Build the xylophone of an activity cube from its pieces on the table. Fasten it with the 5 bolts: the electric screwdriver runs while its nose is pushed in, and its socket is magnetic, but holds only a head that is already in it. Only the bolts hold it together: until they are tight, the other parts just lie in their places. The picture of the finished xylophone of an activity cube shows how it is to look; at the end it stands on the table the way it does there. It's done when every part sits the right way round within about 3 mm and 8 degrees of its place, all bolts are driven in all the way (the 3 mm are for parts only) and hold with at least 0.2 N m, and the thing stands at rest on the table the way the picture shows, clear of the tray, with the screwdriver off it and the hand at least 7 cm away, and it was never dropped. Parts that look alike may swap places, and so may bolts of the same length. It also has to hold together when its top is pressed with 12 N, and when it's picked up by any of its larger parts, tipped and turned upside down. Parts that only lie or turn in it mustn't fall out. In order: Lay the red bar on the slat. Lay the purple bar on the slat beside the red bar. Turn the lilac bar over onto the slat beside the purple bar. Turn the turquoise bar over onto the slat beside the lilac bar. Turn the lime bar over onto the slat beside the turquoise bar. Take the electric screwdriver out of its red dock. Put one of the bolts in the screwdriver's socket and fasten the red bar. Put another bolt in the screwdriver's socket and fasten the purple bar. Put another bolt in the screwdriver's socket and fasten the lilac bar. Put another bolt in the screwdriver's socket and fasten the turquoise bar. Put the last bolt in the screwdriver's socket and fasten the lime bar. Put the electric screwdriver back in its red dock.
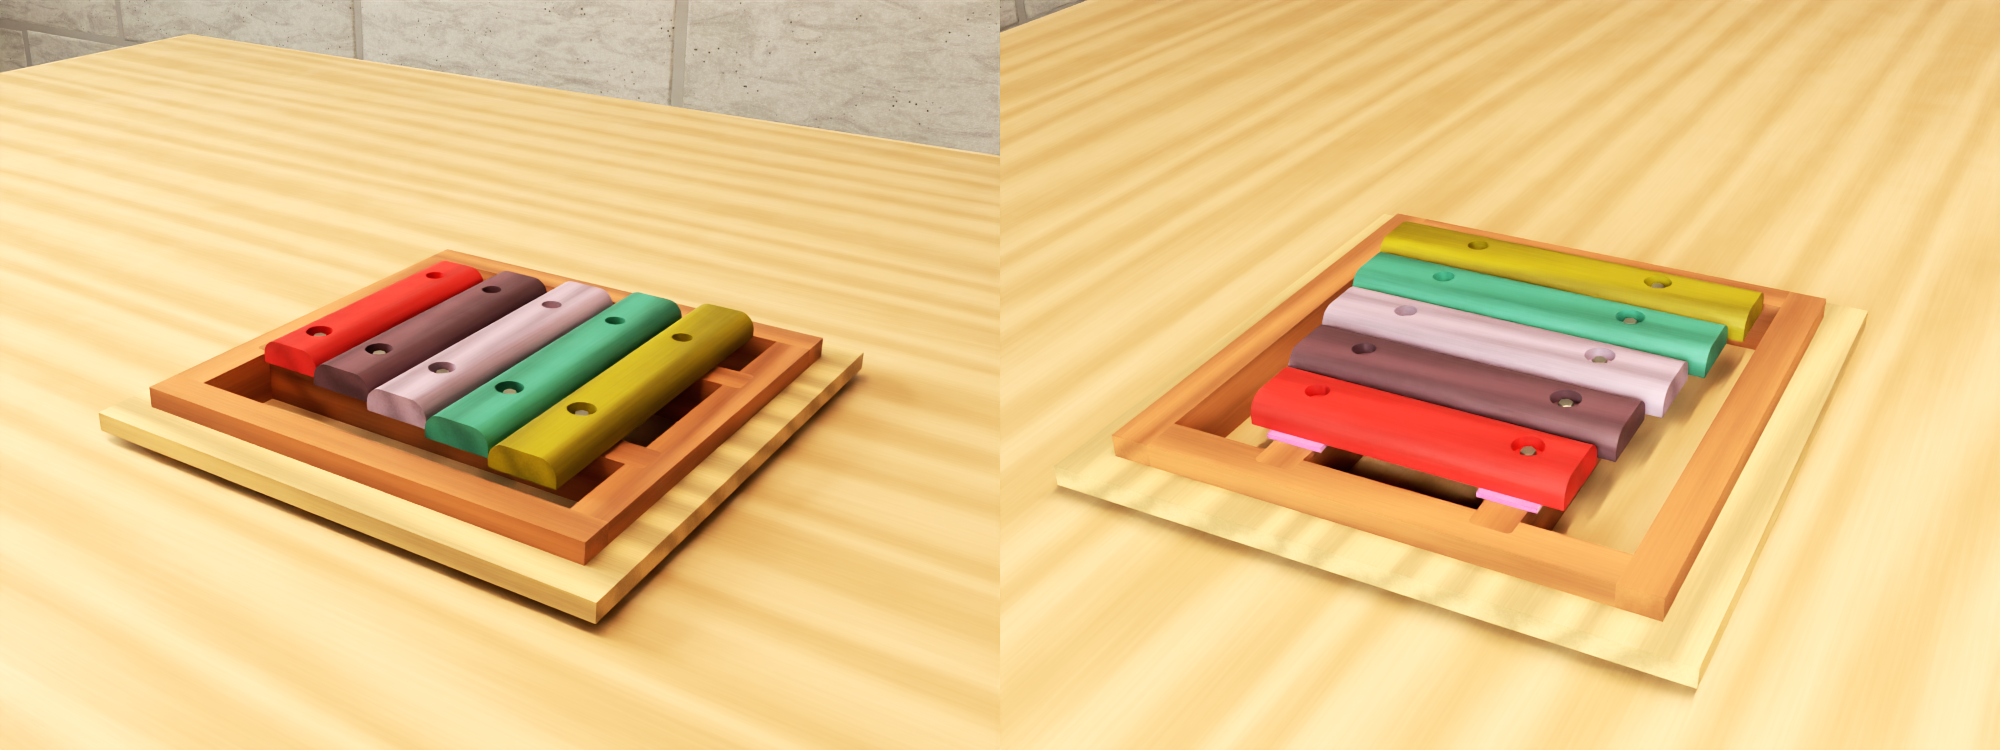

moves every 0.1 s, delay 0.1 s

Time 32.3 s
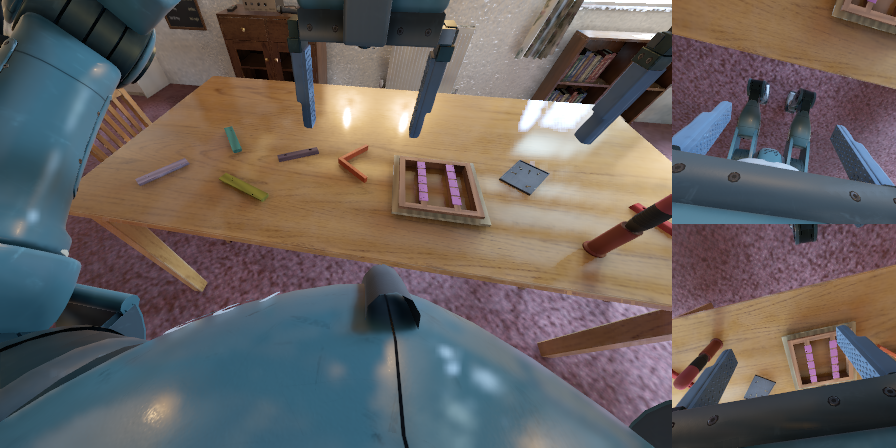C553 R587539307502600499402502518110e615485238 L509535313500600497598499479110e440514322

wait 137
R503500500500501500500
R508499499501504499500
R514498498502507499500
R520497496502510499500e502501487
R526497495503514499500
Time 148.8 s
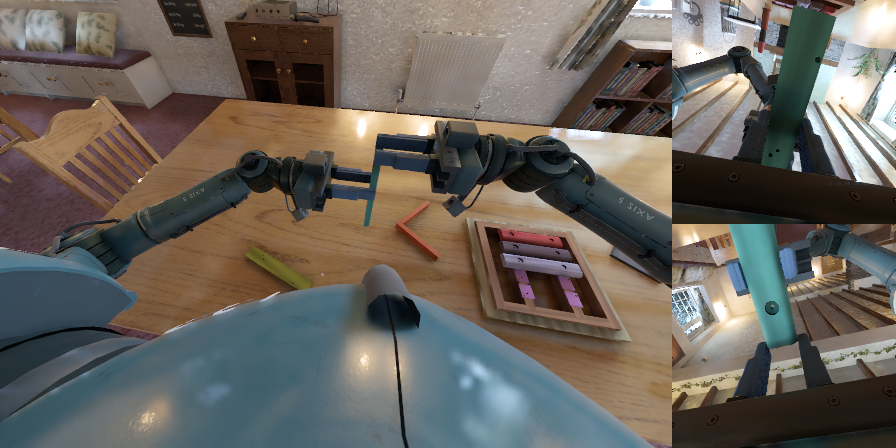C553 R513549326402500520480501402031e621564262 L518568325598497482518497598039e400580294

hold
hold
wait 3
L496500500
L490500501
R503500500 L479500504
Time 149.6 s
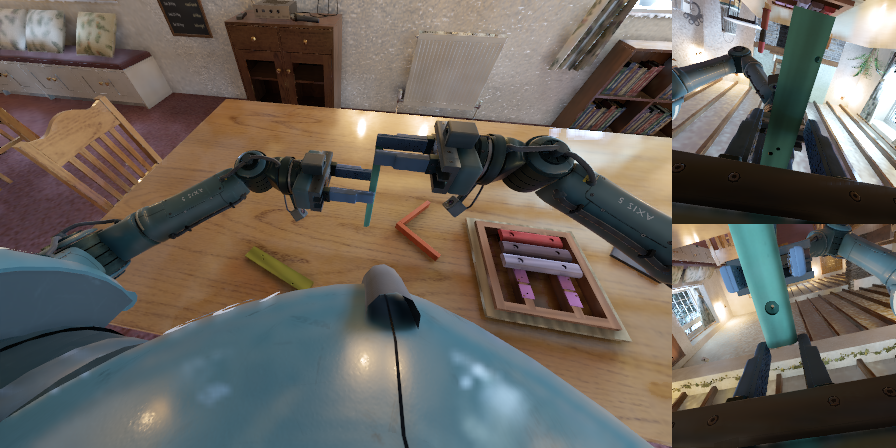C553 R513549326402500520480501402031e621564262 L515568325598497482518498598046e399580293

R510500499 L467500507
R514501498499500496500 L457503506501500505500e471481485
R514503497498500488500 L451507502502500512500
R512508496496500479500 L448512498504500519500
R512514496495500473500 L449516494505500525500
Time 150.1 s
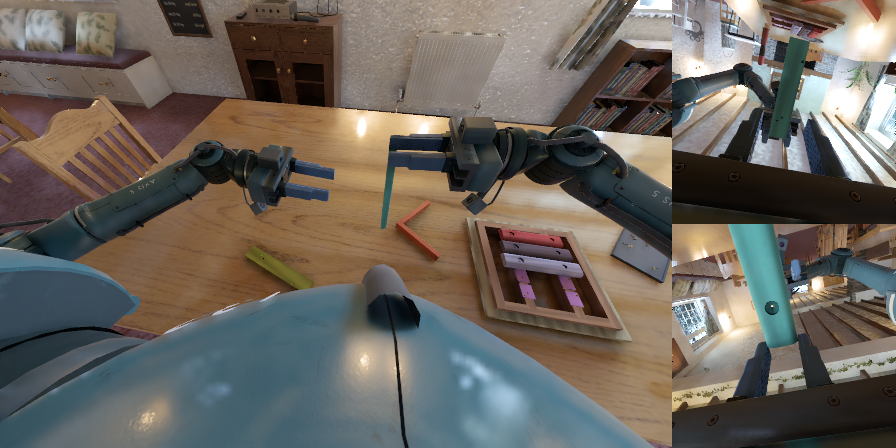C553 R519551324404517520480501402031e625554259 L492571327598514483518497598046e383567285

R521523495495500469500 L448518493505500529500
R534532492494500469500 L447519492505501531500
R542536489494500471500 L446519492505501532500
R544537488495500474500 L445519492506500533500
R543536488496500476500 L445518492506500532500
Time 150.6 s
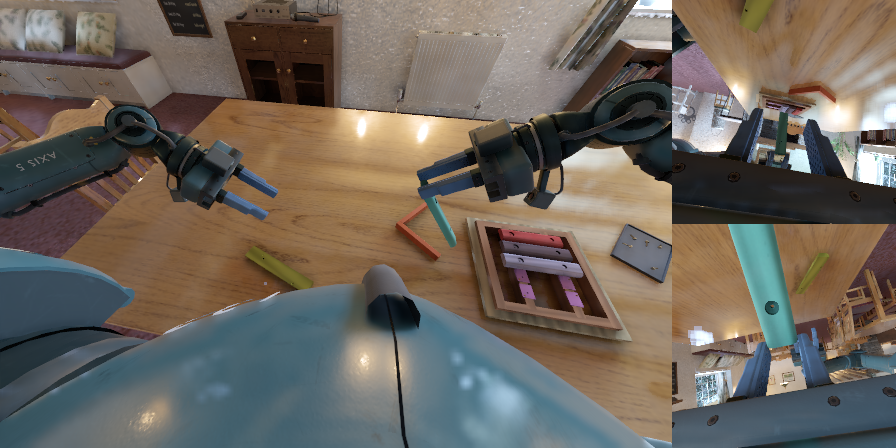C553 R537568320427566516480502402031e629540255 L463580323574566487519498598046e372545274

R545536488496500477500 L443517493506500532500
R545535488496500479500 L443516493505500532500
R544535488496499480500 L443515493505500532500
R544536488496499480500 L446514494505501531500
R543534489496500480500e503497490 L454512495505501526500
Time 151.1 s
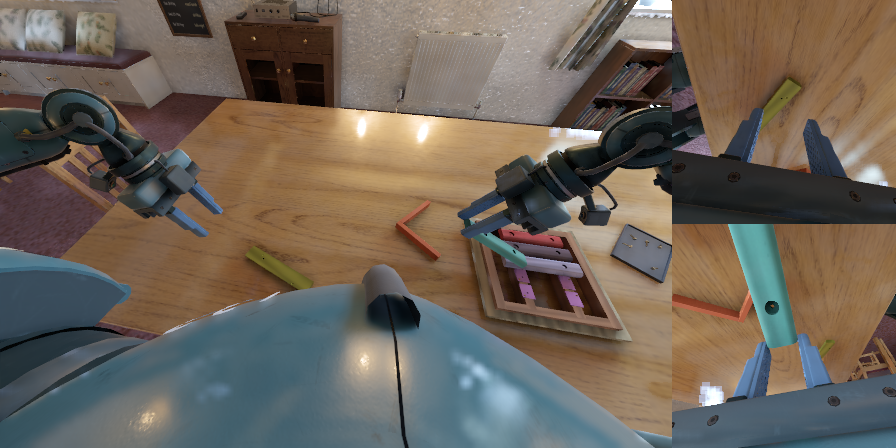C553 R562588313458590510481502402031e632539247 L433588319526597496520499598046e369534266

R544534488496500480500 L464509496504500520500e499494493
R544533488497500480500e502501491 L476505497502500514500
R542530488497500481500 L487503499501500508500
R536524491497500484500 L494501500
R528520493497500487500 L498501499500500501500
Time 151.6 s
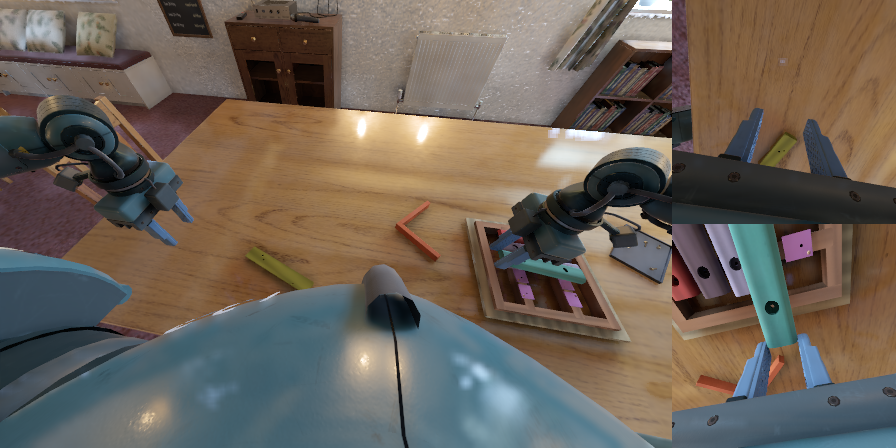C553 R586606307491600504482502402031e633540243 L421592318503600500521499598046e368531263

R519513495498500491500 L500500500
R511507497500500495500
R504503498500500498500
hold
hold
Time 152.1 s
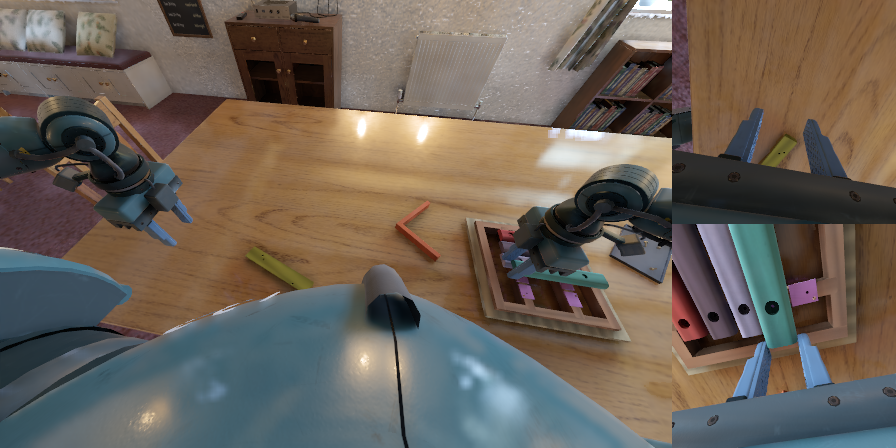C553 R591610305500600502482502402031e633541242 L421592318503600500521499598046e368532263

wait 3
R500501501
R499506500
R498510500
R499511500
R499510500
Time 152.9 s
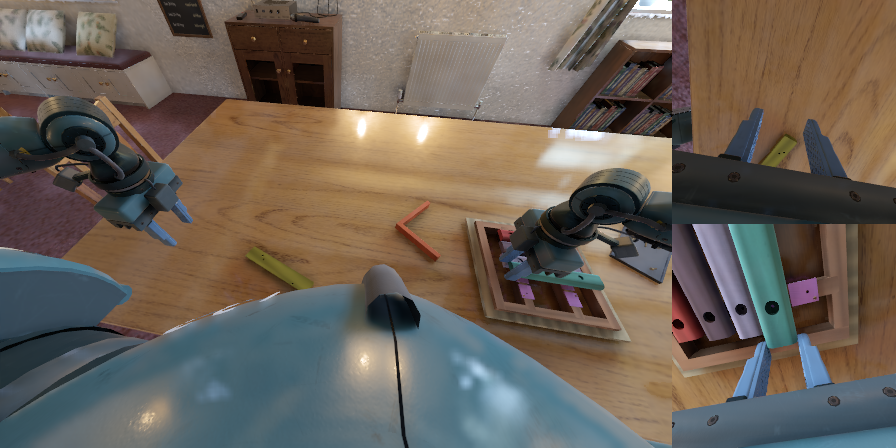C553 R591612305500600502482502402031e633542243 L421592318503600500521499598046e368532263

R500508500
R500506500
R500505500
R500504500
R500503500
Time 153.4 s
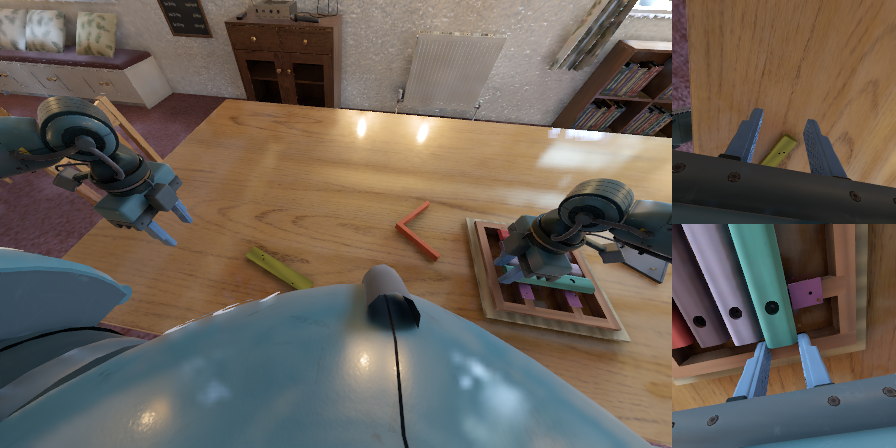C553 R591616305500600502482502402031e632543243 L421592318503600500521499598046e368532263

R500502499
R500502499
hold
R500501501
hold
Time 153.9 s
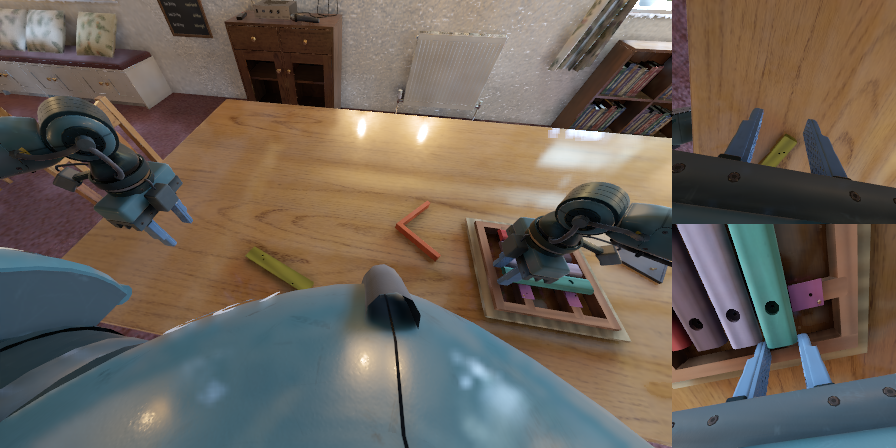C553 R591617305500600502482502402031e632543243 L421592318503600500521499598046e368532263

R500501501
R500501500
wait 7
R500500501
R500499501
R500498500
R500499500
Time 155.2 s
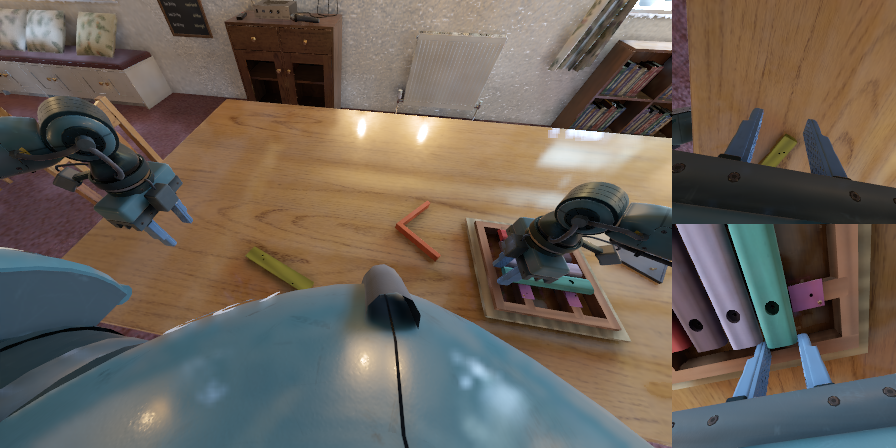C553 R591617305500600502482502402031e632543243 L421592318503600500521499598046e368532263

R500501499
hold
R499501500
hold
R500500501
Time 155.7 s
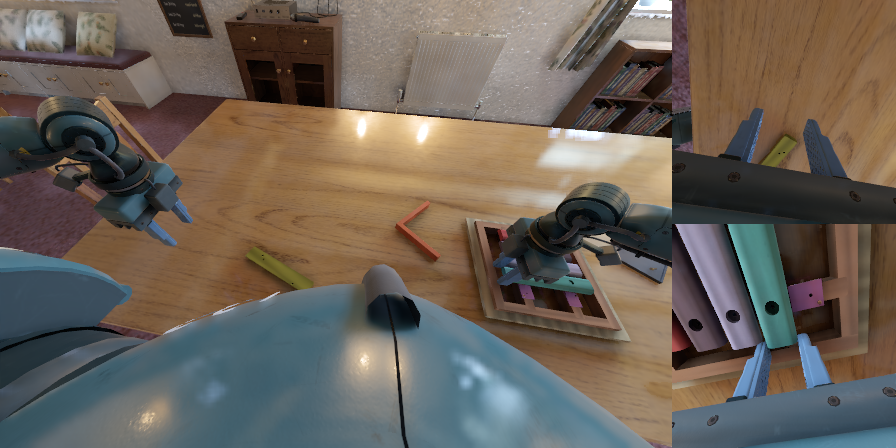C553 R591617305500600502482502402031e632543243 L421591318503600500521499598046e368532263

hold
R501500500
hold
hold
R499501500
hold
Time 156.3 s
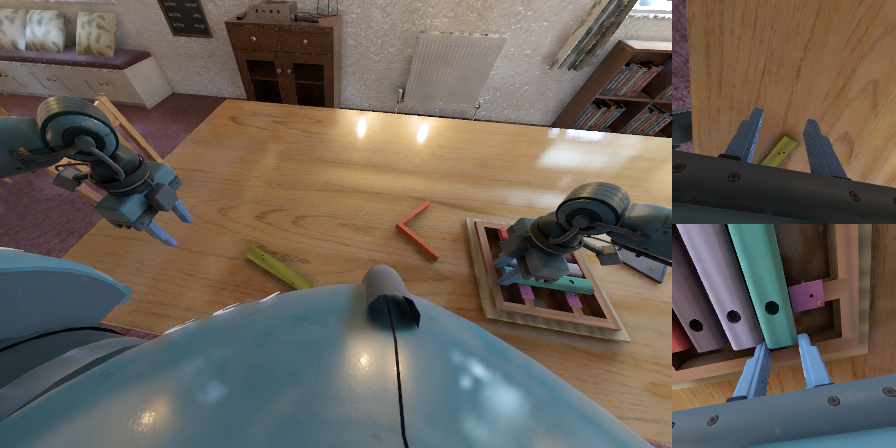C553 R591618305500600502482502402031e632543243 L421592318503600500521499598046e368532263

hold
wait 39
L503501500500501500500
R500501500 L508503499500502500500
R500501500500500501515 L516507497500503500500
R500501500500500501509 L525510496500506500500
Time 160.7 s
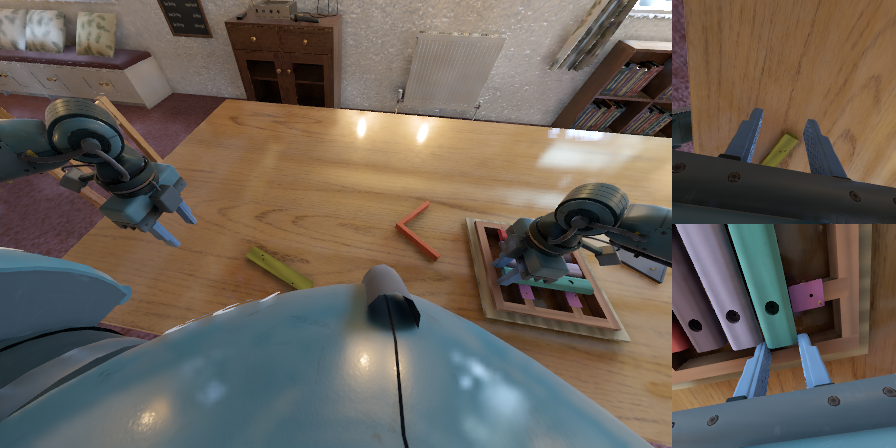C553 R591618305500600502482502402035e632543243 L425593317503600500523499597046e369534266

R500501500500500500500 L534512495500508500500
L540514494500509500500
R500500500 L543516493500509500500
L544516493500510500500
R500497500 L544516493500510500500
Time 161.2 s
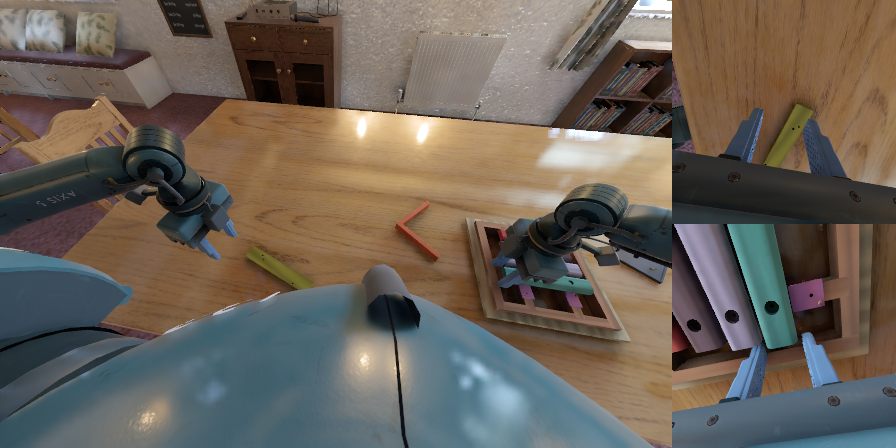C553 R591618305500600502482502402040e632543243 L447601314503600499539500592046e378555283

R499491500 L542516493500510500500
R498485501500500500506 L539514494500509500500
R497480501 L534512495500507500500e528520524
R497479500e501492499 L526509497500506500500e520509519
R499481497500498500500 L517505498500504499500
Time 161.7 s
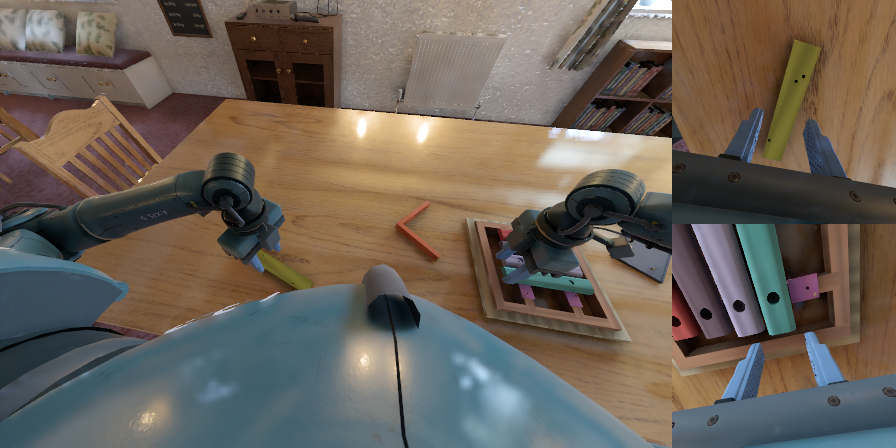C553 R590609305499600502482502402046e633541243 L466608311502600499553500585046e393568297

R504483491500494500500 L510503499500502499500e506499508
R510482482500488500500
R517480474500483499500 L501500500
R520480468500479499500
R521483467500479499500
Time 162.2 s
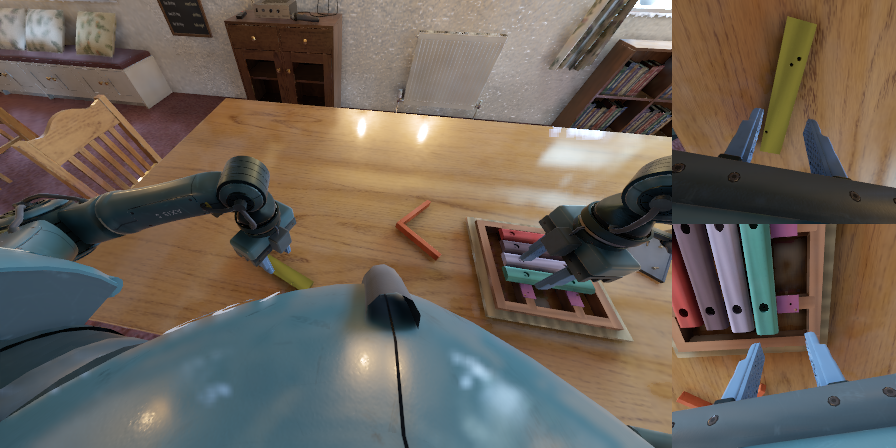C553 R596598294500600503507503400046e634537228 L469608310503600499554500584046e395568299

R518486471499481500500
R514490478499485500500
R510493485499490500500
R506496491500495499500
R502498497500498500500
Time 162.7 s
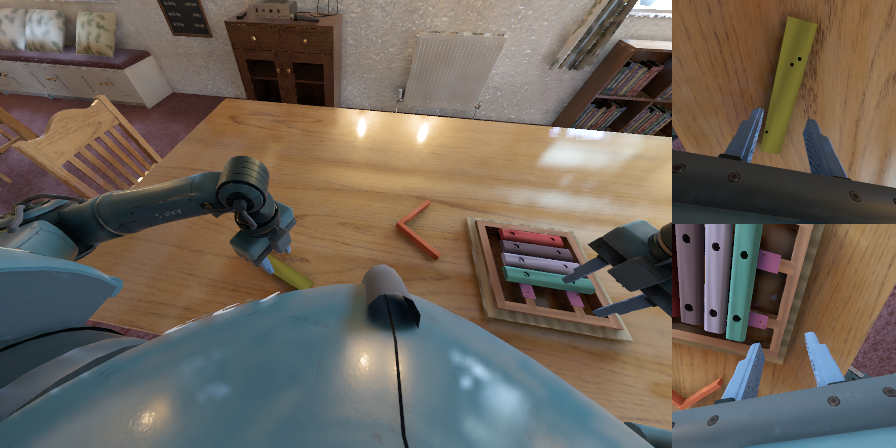C553 R602593283500600502531502405046e633536214 L469608310503600499554500584046e395568299

hold
hold
hold
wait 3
L500502499
L500508499
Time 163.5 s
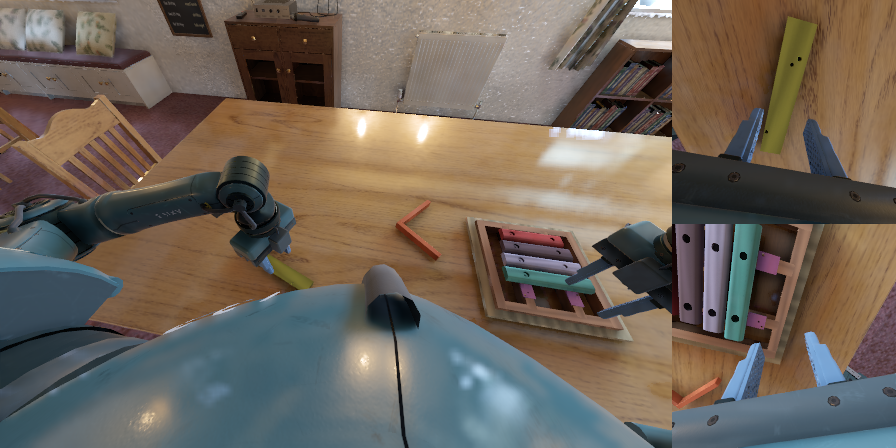C553 R602593283499600502531502405046e633535214 L469608310503600499554500584046e395568299

L501514498
L501518497
L501518497
L501515498
L501512499
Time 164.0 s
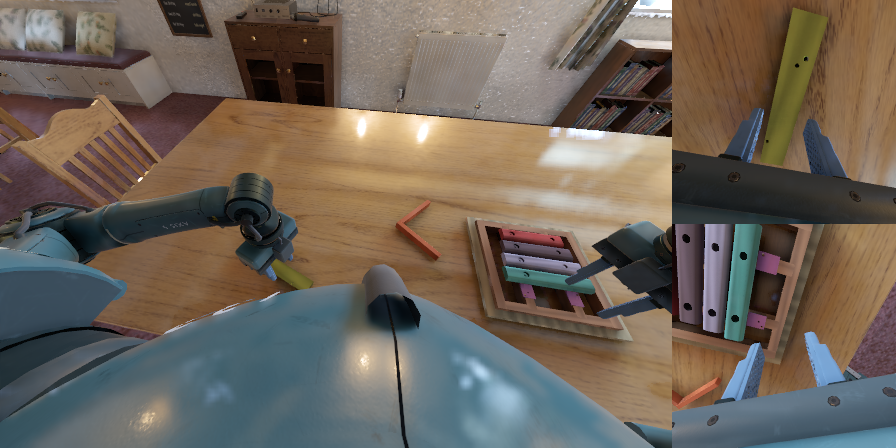C553 R602593283499600502531502405046e633535214 L469616309503600498554500584046e395571297

L501509500
L501507500
L500505500
L500504500
L500503500
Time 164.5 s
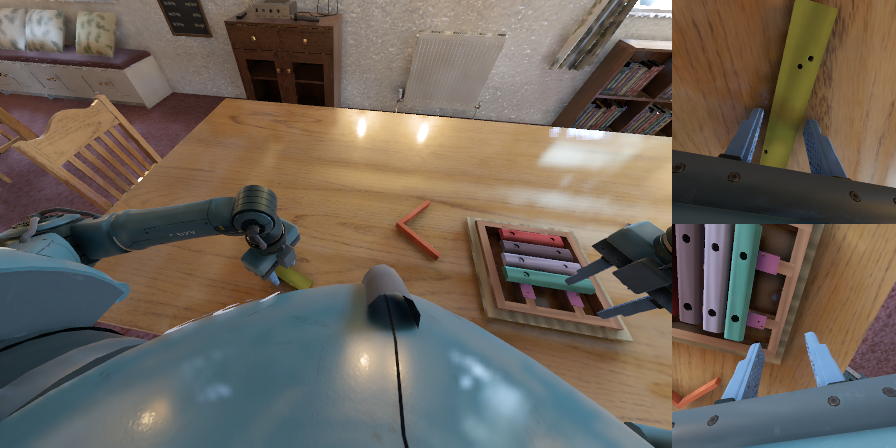C553 R602593283499600502531502405046e633535214 L470620309503600499554500584046e395572296

L500502500
hold
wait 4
L500500500500500500460
L500500500500500500460
L500500500500500500460
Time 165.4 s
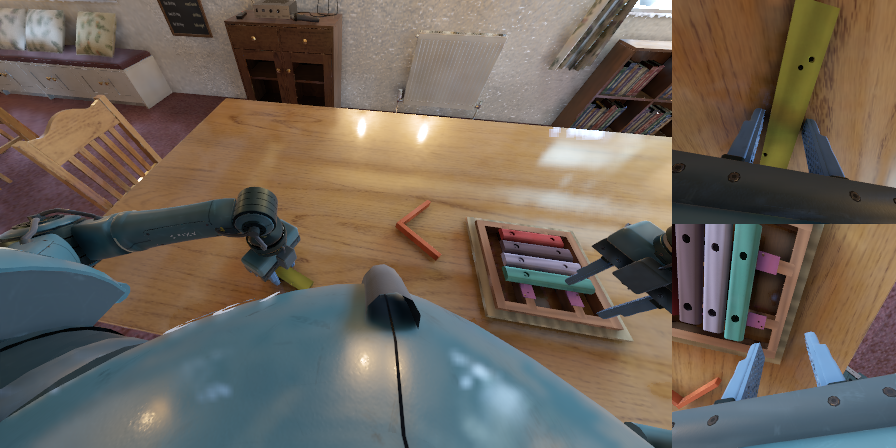C553 R602593283499600502531502405046e633535214 L470621309503600498554500584033e395572296

L500500500500500500467
hold
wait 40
R495497502501501503500 L500494500
R488494506501502507500 L500486500
R477489512502504512500 L501473500500500499500
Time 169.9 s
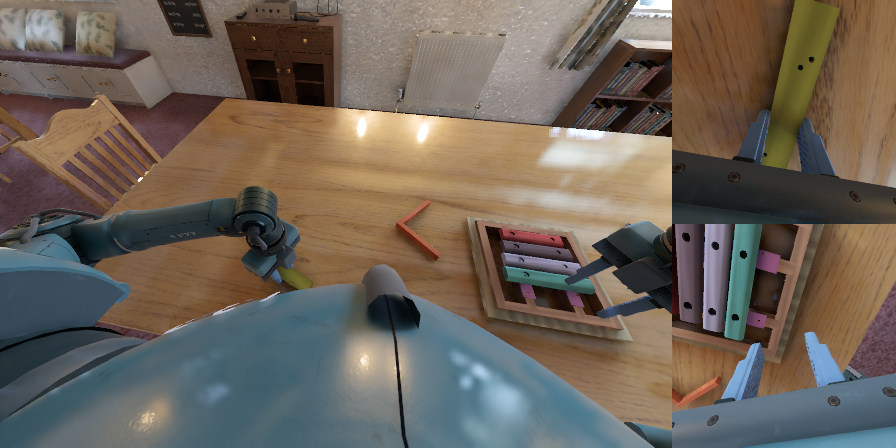C553 R601592284496600503530504405046e633535214 L470619309503600498554500584031e395571296

R466484517502506518500 L505464501500499496500
R459480520502507522500 L517461505497497486500
R455477522503507525500 L530463510494494475500
R454476523502507526500 L537468512492493469500
R453475524501507527500 L540471512491493466500
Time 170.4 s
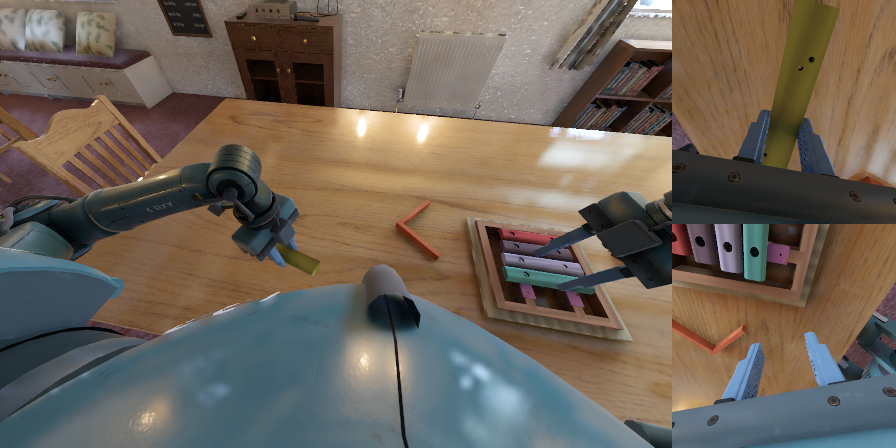C553 R580582294460591510515517402046e634535222 L479600312529596494548491587031e392567297

R453475523500507527500 L540472512490493466500
R453474523500507527500e500498519 L539471512489493466500
R454474523499506527500 L539470512488493466500e504519489
R455474523499505527500e499502522 L538470513488494466500
R456474523499505527500 L537470513487495466500
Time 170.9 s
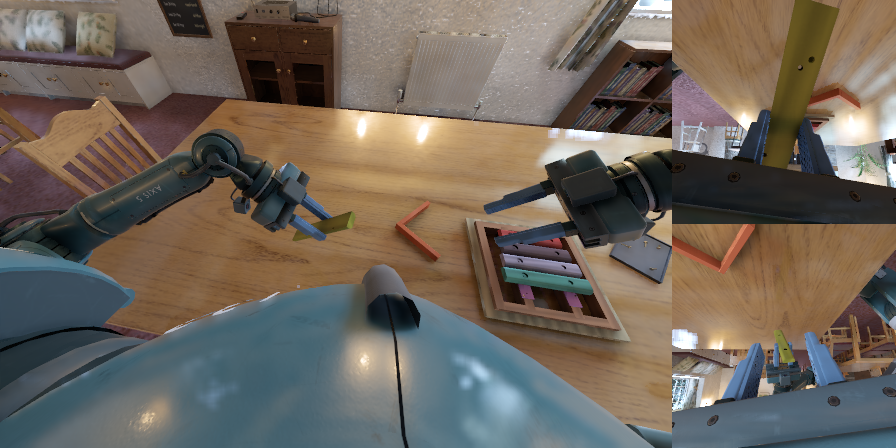C553 R554568307423562516494517402046e634537234 L499585318580558484529486595031e393575291

R456472523498505527500 L535469514487496467500
R458473522497503527500 L529474512488497471500
R458473522498502527500e492513532 L525476510489498475500
R463476519498502524500 L518482507492499482500e524525496
R470479515498502520500 L511489504495500489500
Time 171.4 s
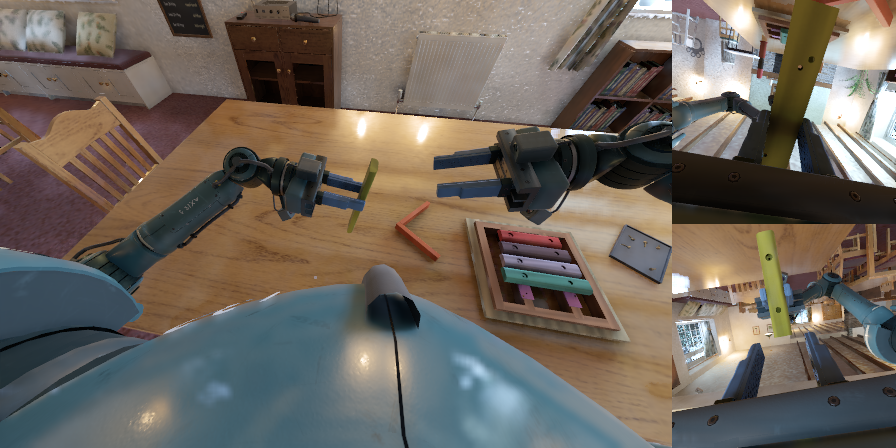C553 R531553319404519519482507402046e631544250 L515572324598505482518496598031e407592288

R478485511498501515500 L505495502497500494500
R485489508499501510500
R493495504
R498499501
hold
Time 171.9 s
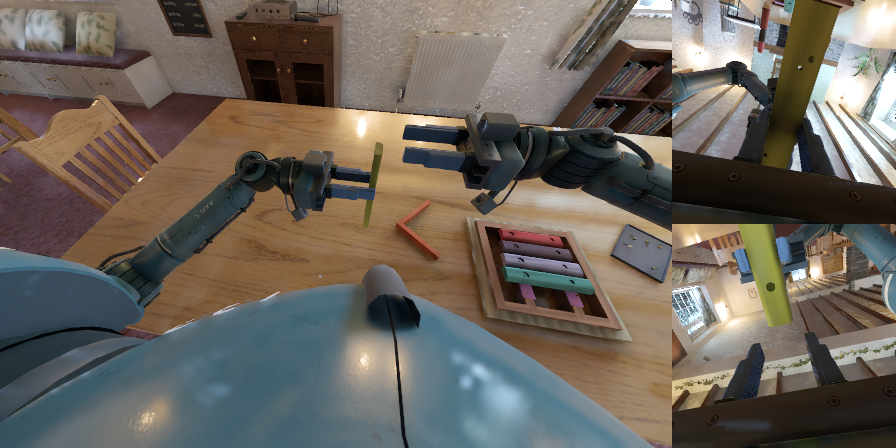C553 R522546324402501521479501402046e628548256 L517568325598497482518498598031e409593287

hold
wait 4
R496501501
R490503502
R486505503
R485505503
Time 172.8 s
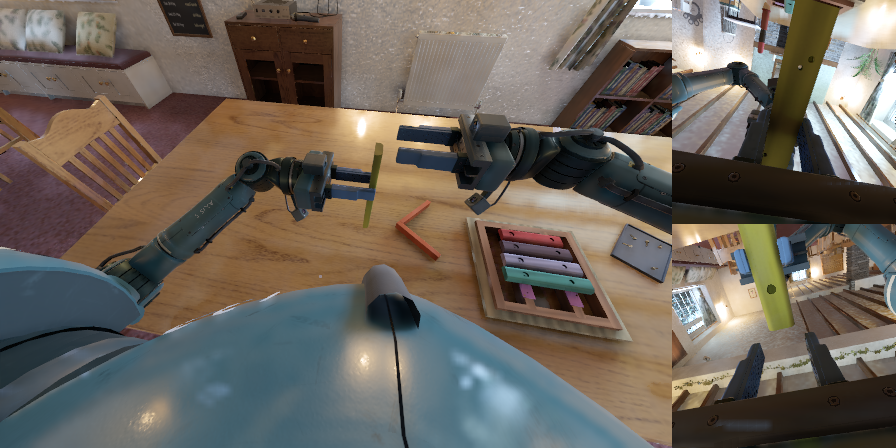C553 R519547325402501521479501402046e626549259 L517569325598497482518498598031e409593287

R487503503
R490501502
R493500501
R495500501
R496500501
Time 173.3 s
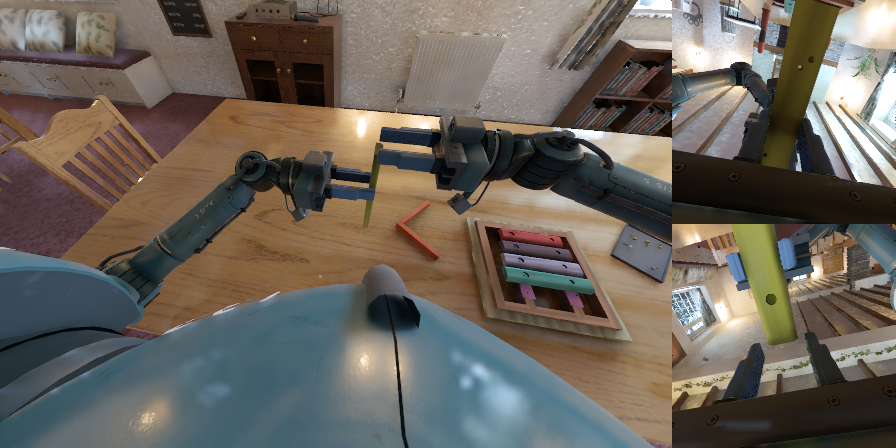C553 R514548326402501521479501402046e624550263 L517569325598497482518498598031e409593287

R496500501
hold
hold
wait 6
R500500500500500500460
R500500500500500500460
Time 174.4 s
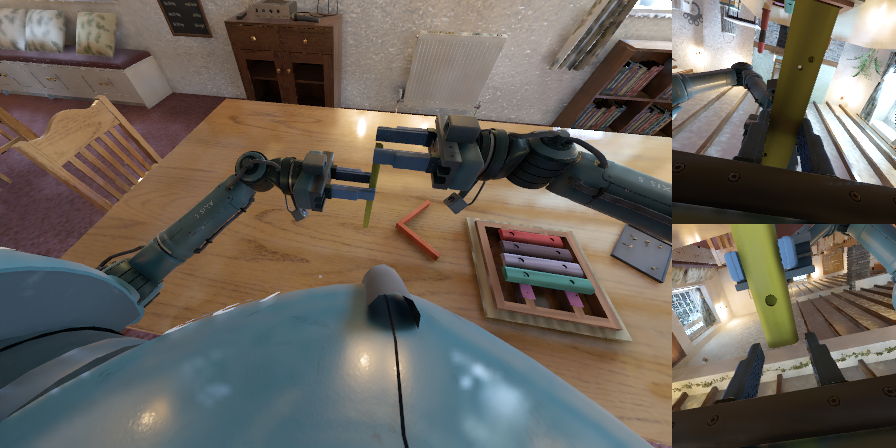C553 R513548326402501521479501402046e624550264 L517569325598497482518498598031e409593287

R500500500500500500460
R500500500500500500464
hold
hold
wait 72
L500499499501500500515
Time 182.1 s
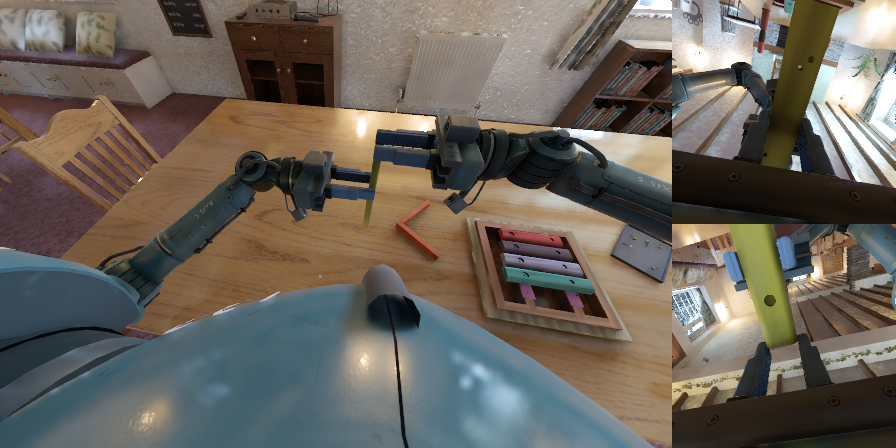C553 R513548326402501521479500402031e624550264 L517569325598497482518498598031e409593287

hold
hold
hold
hold
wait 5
L497500501
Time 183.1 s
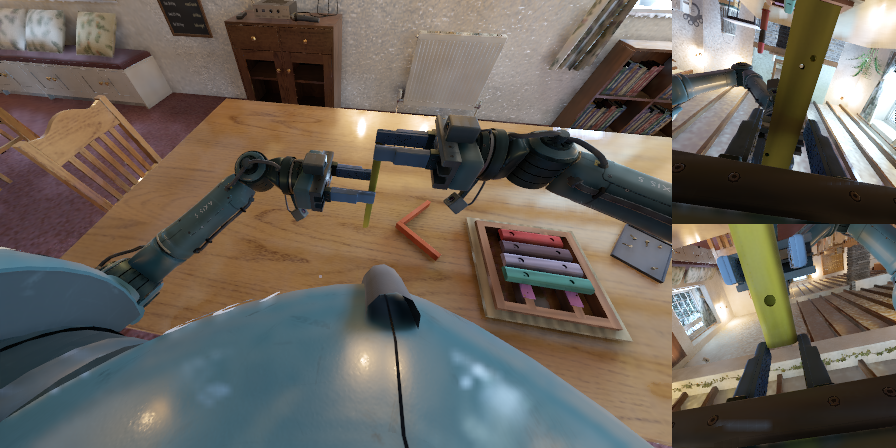C553 R513548326402501521479501402031e624550264 L517568325598497482518497598046e409593287

L491500502
R503500499 L481500504
R510500498 L468500506
R519503495504499497500 L458502506501500504500
R530510491513499491500 L451507503502500511500
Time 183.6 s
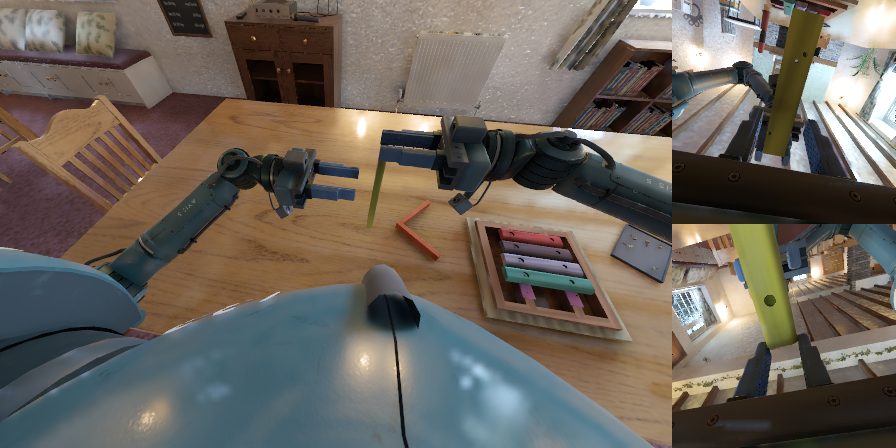C553 R517548325402502521480503402031e626549260 L504569327598500482518497598046e401590283

R536516489520498486500 L450511499503500518500
R539520488525496481500 L448515495504500525500
R540523487528494478500 L447518493505501529500
R540523487529493478500 L447519492506501531500
R539523487528491479500 L447518492506500532500
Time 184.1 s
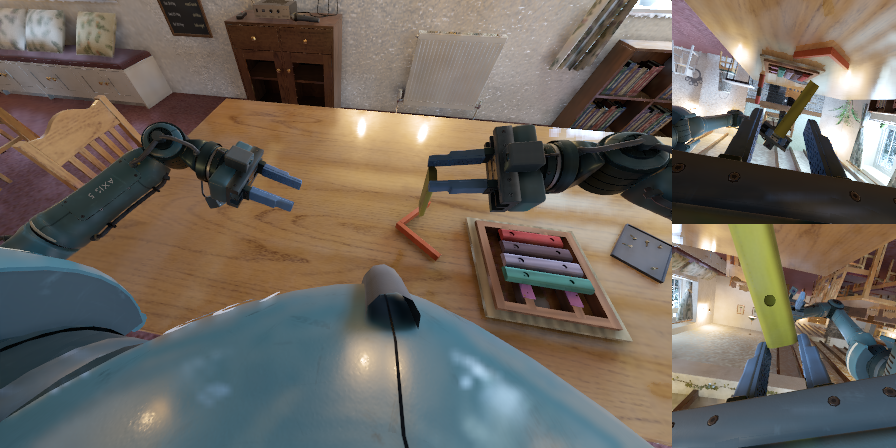C553 R538559318406526520497552415031e632544244 L476577325588545484519497598046e379567277

R539523487527489478500 L446518492506500532500
R540523487527487478500 L444518492506500533500
R540522488525485479500 L443518492505500532500
R541522488524483479500 L441517493505500532500
R541521487523481479500 L443515493505500532500
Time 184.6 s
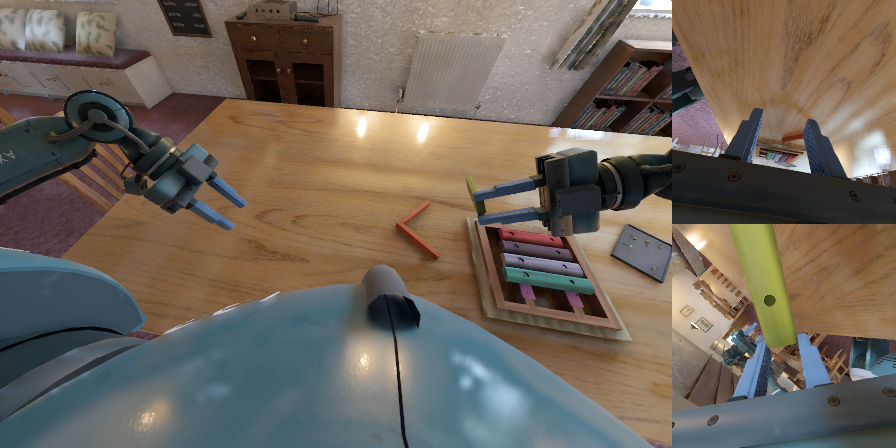C553 R559571311417553517541578453031e634541232 L446586321548587492520498598046e370541269

R542522487523480479500 L446513492505500530500
R541522487521479479500 L453511493505501526500
R541522487520477479500 L462509495504501521500
R542522487519475480500 L474506497502500515500
R542521487517474481500 L485503498501500508500
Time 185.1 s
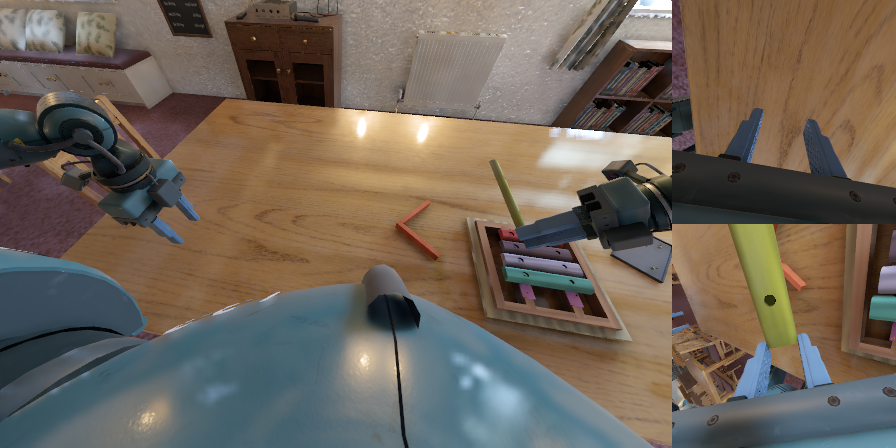C553 R582584303436576512577563508031e634538223 L423591318506600499521499598046e369526264

R543521486515473480500 L493501499501500504500
R542521486514472480500
R542521487512471481500
R542521487510470482500
R543521486508469482500
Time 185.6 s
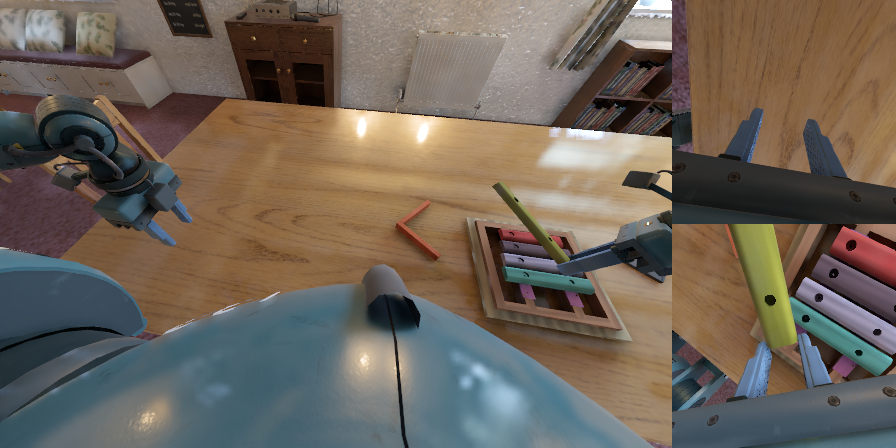C553 R606596294462592505574527562031e634536217 L421591318502600500521499598046e369525263

R543520486507468482500
R543520487505468482500
R540519488503470484500
R536516489501473486500
R528511492500479489500
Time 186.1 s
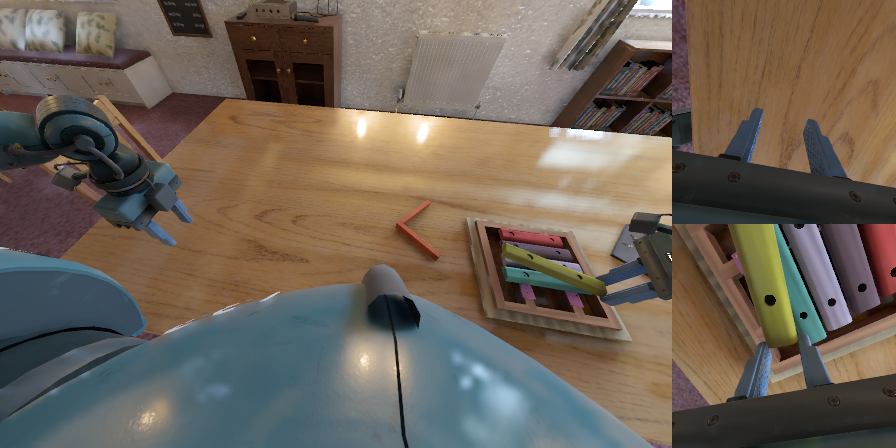C553 R629607287491600499532504595031e633534214 L421591318503600500521499598046e369525263

R519508494499485492500
R511504497499491496500
R504502499500496498500
hold
hold
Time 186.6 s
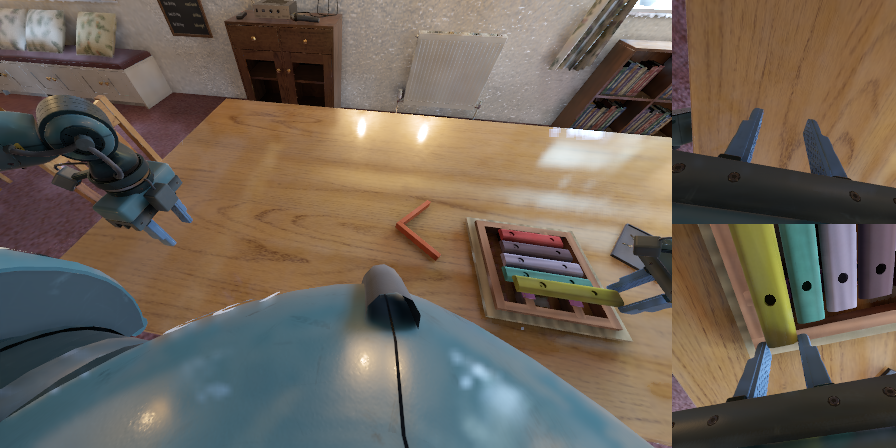C553 R635609285499600498517502598031e633534213 L421591318503600500521499598046e369525263

R500499500
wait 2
R500501500
R500505500
R501509500
R501510500500501500500
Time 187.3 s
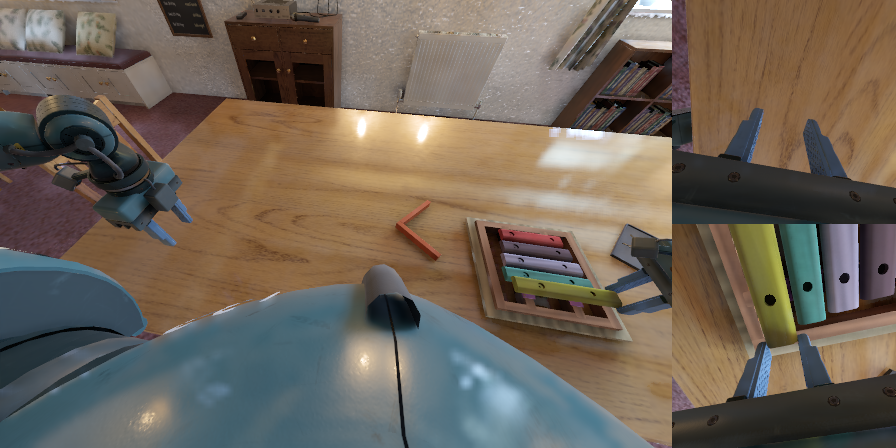C553 R635611285499600498518502598031e633534214 L421591318503600500521499598046e369525263

R500510500
R500508500
R500506500
R500505500
R500504500
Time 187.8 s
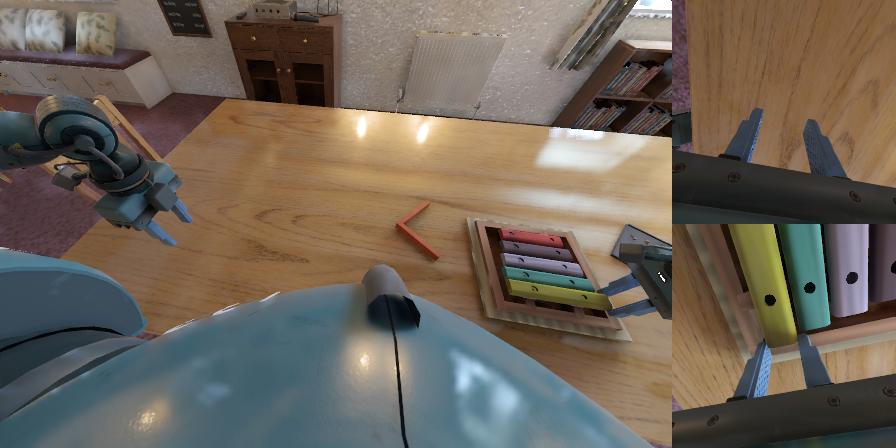C553 R635615285499600498518502598031e633535215 L421591318503600500521499598046e369525263

R500502500
R500502500
R499502499
hold
R500501500
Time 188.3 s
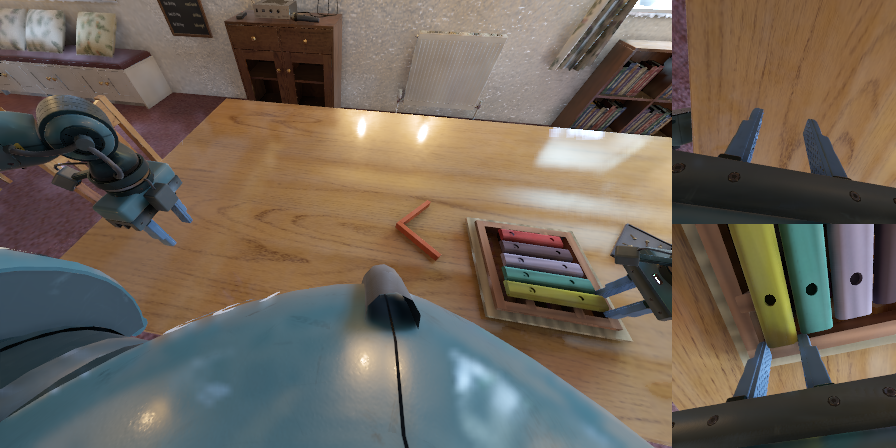C553 R635616285499600498518502598031e633535215 L421591318503600500521499598046e369525263

R500501501
hold
hold
R500500500
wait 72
L501500500
L502500501500500499500
L504501502500499497500
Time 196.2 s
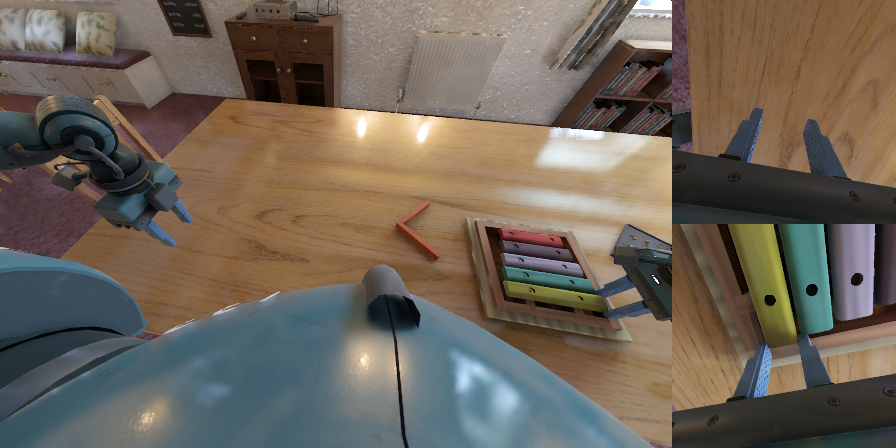C553 R635617285499600498518502598031e633535215 L422591318503600500521499598046e369525264

L508502504500499495500
L512503505499499494500e499520505
L516504507499499493500
R500500500 L520504509499499492500
L524503510499500490500e503528513
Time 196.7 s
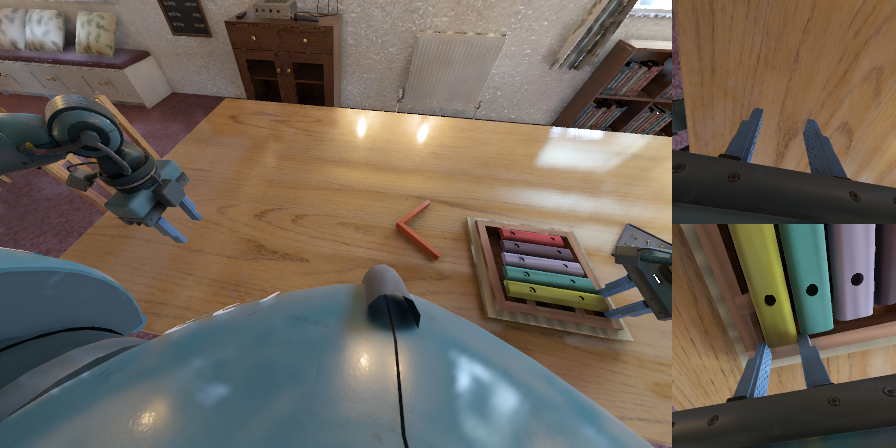C553 R635616285499600498518502598031e633535215 L428592320513599499519498598046e369536267

L528502511499501489500e506527516
L534501512498502489500e510529522
L540499512498503489500
L544496512498505489500e518530531
L550493512498507489500e523527536
